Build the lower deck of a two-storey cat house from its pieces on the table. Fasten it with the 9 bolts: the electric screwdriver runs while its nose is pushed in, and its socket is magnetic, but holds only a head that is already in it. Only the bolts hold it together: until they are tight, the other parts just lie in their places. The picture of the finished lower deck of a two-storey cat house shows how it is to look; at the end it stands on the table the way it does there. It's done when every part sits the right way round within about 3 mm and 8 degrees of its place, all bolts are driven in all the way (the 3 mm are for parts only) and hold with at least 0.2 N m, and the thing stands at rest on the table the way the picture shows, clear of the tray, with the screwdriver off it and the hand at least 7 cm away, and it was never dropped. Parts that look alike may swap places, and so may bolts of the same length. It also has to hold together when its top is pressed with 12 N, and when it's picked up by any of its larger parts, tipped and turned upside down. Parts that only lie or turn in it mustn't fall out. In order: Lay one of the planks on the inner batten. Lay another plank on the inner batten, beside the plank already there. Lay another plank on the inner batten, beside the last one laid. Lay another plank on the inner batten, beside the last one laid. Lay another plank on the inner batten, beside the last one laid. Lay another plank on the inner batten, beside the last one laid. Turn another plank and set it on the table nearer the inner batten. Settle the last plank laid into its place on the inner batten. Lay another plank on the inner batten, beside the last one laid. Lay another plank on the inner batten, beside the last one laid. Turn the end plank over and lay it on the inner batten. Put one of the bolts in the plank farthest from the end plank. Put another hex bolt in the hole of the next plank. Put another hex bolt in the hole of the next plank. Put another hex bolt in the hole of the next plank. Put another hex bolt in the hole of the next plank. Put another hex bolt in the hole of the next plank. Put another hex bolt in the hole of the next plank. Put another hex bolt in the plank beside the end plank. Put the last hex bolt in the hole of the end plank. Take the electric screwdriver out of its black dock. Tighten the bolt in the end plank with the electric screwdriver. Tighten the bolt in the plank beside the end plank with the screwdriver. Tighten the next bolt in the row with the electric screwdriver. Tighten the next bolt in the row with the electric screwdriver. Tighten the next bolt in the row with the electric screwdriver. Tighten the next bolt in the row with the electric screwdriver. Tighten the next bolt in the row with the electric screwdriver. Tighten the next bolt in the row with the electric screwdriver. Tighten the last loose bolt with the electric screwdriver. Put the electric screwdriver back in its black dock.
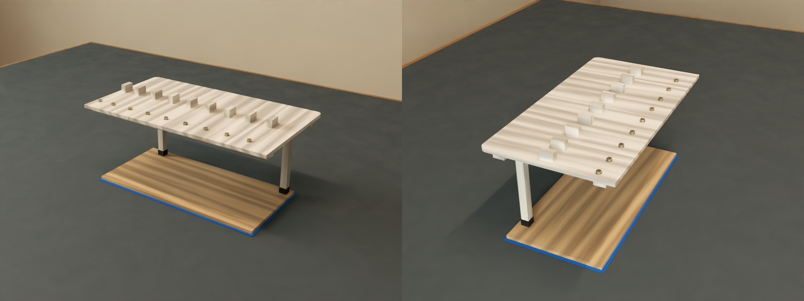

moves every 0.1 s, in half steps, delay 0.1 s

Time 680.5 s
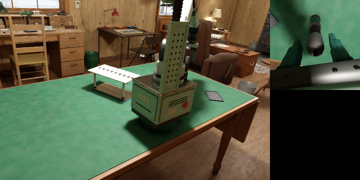C525 R603609624500600500409500541060e570506565

R500526500
R502514501
R502506501
R500502500
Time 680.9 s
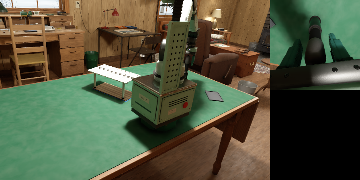C525 R603617624500600500409500541060e571509567

hold
R500500500500500500460
R500500500500500500460
R500500500500500500460
R500500500500500500460
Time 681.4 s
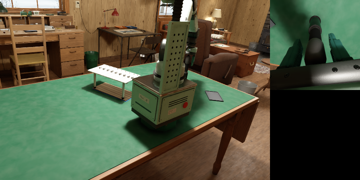C525 R603617624500600500409500541053e571509567

R500500500500500500461
hold
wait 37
R500494500
R500482500
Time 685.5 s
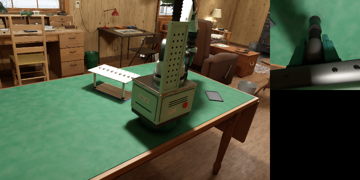C525 R603617624499600500409499541034e571509567

R500464500
R501444503
R501432503
R500428500
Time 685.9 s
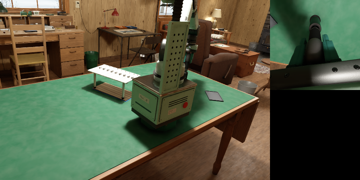C525 R603613624500600500409500541034e570506565

R500428500
R500426500
R495426497
R482422490
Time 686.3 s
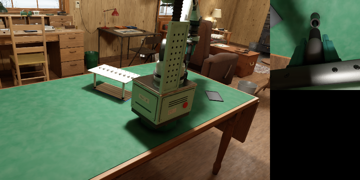C525 R603595624500600500409500541034e568500560

R462430477
R437444461
R421456452500498500500
R415464451500494500500
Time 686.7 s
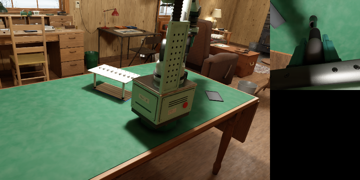C525 R598582621500600500409500541034e562491551

R415470451500494500500
R413476450499494502500
R413482447499494502500
R415486447
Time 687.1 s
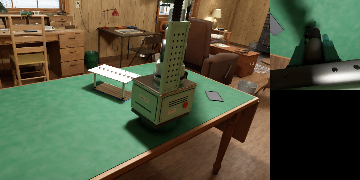C525 R577575608500600501407500537034e553482538

R412484445498496499500
R409482445498494499500
R412482449499494502500
R411484451499494502500
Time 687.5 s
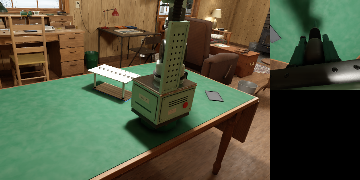C525 R560572598501600500406500534034e548476524

R411486451500494500500
R409488450500494500500
R411494451499494502500
R413506450499494502500
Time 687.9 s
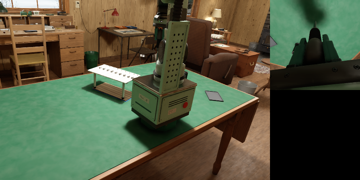C525 R539569586500600501404500529034e545473513

R415518451500496500500
R419526453500496500500
R434532462
R457536474
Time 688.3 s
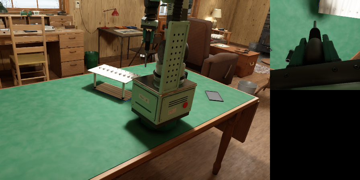C525 R520572575500600501403500526034e544473508

R476534485
R492524493
R499514497
R498508499
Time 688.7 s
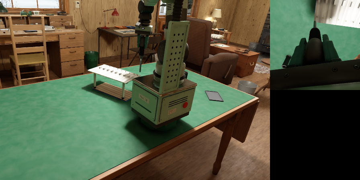C525 R514580571500600500403500525034e542473511

R501504498
hold
R500498500
hold
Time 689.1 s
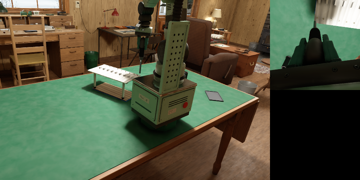C525 R514581571500600500403500525034e542473511

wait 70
R498498499
R495500497
R491500495
R491502495
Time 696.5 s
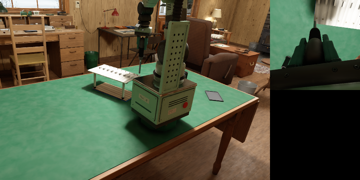C525 R513581570500600500403500525034e541473511

R492502493
R492504493
R491504495
R493504496
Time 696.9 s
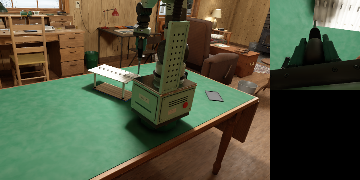C525 R512582569500600500403500525034e541473511

R496502495
R497502496
R498502499
R500504500
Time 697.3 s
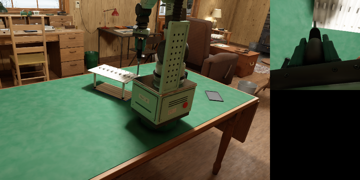C525 R511583568500600500403500525034e541473512

R500504500
R501508498
R502510501
R500508500
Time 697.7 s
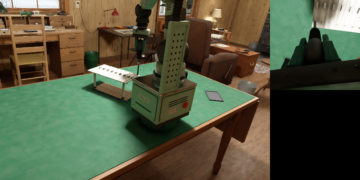C525 R511584568500600501403500525034e540473512

R500510500
hold
R500508500
hold
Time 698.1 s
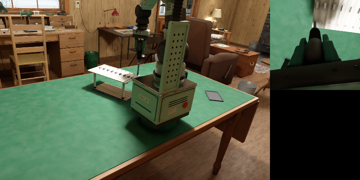C525 R511585568500600500403500525034e540474513

hold
hold
hold
hold
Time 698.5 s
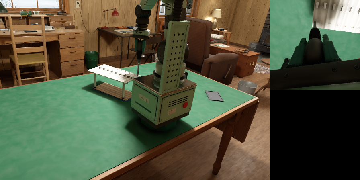C525 R511585568500600500403500525034e540474513

hold
hold
hold
hold
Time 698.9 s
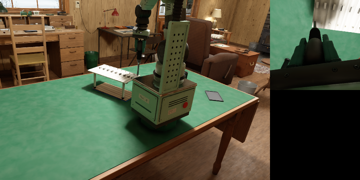C525 R511585568500600500403500525034e540474513

hold
R500508500
hold
hold
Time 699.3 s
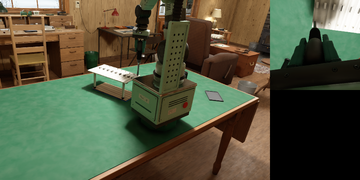C525 R511585569500600500403500525034e540474514

hold
hold
hold
hold
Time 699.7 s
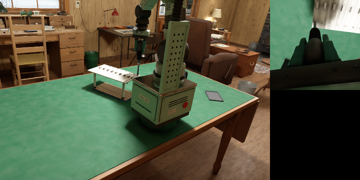C525 R511585569500600500403500525034e540474514

hold
R500506500
hold
R500506500
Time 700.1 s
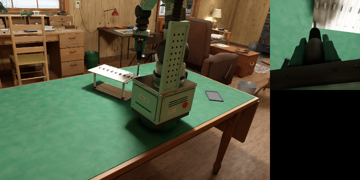C525 R511585569500600500403500525034e540474514

hold
R500506500
R500508500
hold
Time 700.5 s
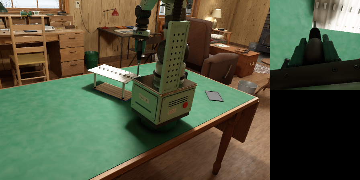C525 R511585569500600500403500525034e540474514

hold
hold
R501506498
hold
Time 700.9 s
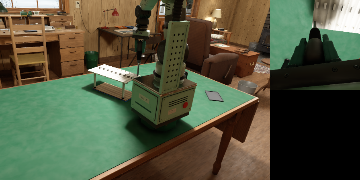C525 R511586569500600500403500525034e540474514

hold
R500506500
hold
R500508500
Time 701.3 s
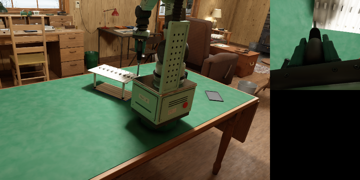C525 R511586568500600500403500525034e540474514

hold
R500506500
hold
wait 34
R500502500
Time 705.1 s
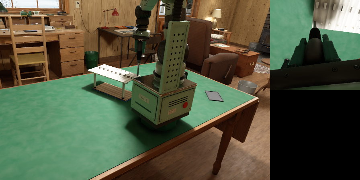C525 R511586569500600500403500525034e540474514

R500494500
R497484501
R495482509
R491480516
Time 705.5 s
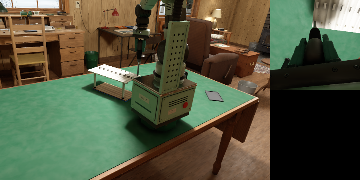C525 R511584569500600500403500526034e540474513

R493488517
R493496512
R496498507
hold
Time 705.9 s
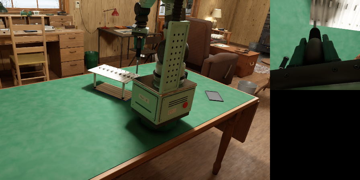C525 R509582572500600500403500525034e540474514

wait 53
R497498501
R493500501
R488500500
R488500500
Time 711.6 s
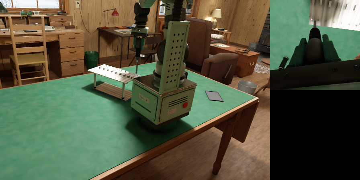C525 R509582572500600500403500526034e539474515

R490498501
R490498501
R490500501
hold
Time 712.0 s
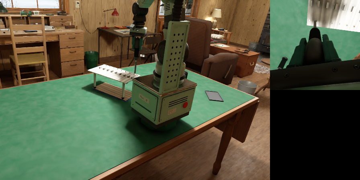C525 R506582572500600500403500525034e538474516

R497502501
R500504500
R500504500
R500504500
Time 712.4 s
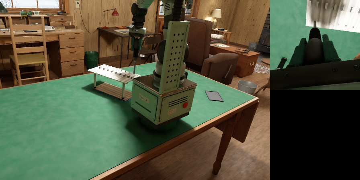C525 R505583572500600501403500525034e538474516

R500506500
R501510498
R501512498
R500512500
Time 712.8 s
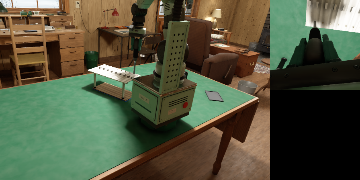C525 R505584572500600501403500525034e538475517

hold
R503508499
hold
hold
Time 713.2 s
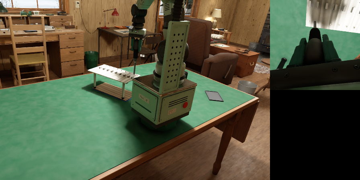C525 R505585572500600500403500525034e537475517

hold
R500508500
hold
hold
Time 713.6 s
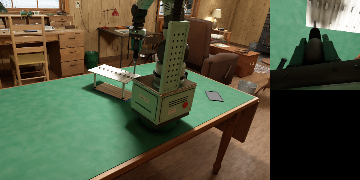C525 R505585572500600500403500525034e537475517

hold
R498504499
R498506499
hold
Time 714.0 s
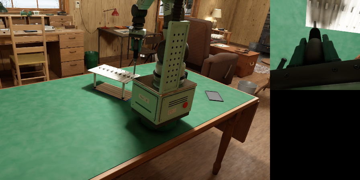C525 R505585572500600500403500525034e537475518

R500506500
hold
R503506499
hold
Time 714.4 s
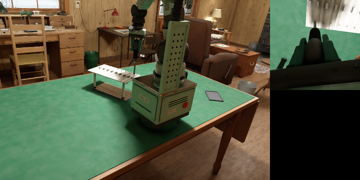C525 R505585572500600500403500525034e537475518

hold
R500506500
hold
hold
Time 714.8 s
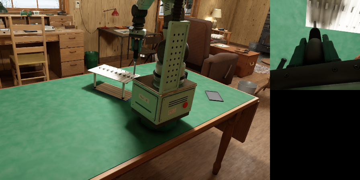C525 R505585572500600500403500525034e537475518

R500506500
hold
R500506500
hold
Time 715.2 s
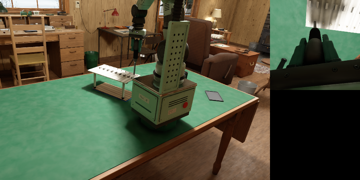C525 R505585572500600500403500525034e537475518

R500508500
hold
hold
hold
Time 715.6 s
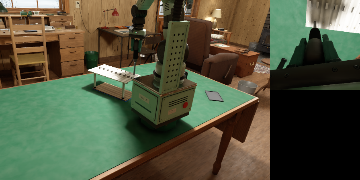C525 R505586572500600500403500525034e537475518

hold
R500506500
hold
hold
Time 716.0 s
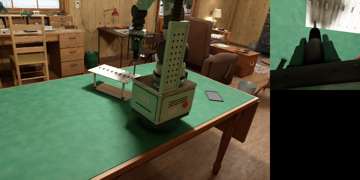C525 R505586572500600500403500525034e537475518

R500506500
hold
hold
hold
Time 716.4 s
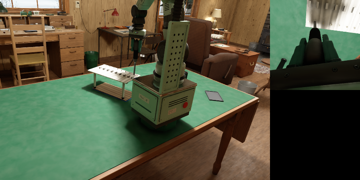C525 R505586572500600500403500525034e537475518

hold
hold
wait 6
R500498500
R500488500
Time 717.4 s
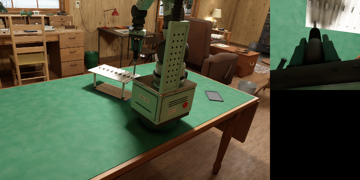C525 R505586572500600500403500525034e537475518

R496482507
R489478517
R485484519
R486494517
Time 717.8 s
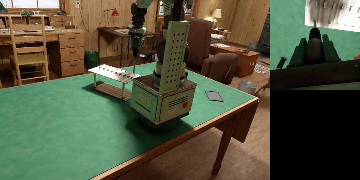C525 R505583573500600500403500525034e537475518

R492498511
hold
hold
hold
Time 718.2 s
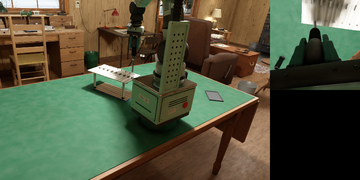C525 R502582576500600500403500525034e536475520

hold
hold
hold
hold
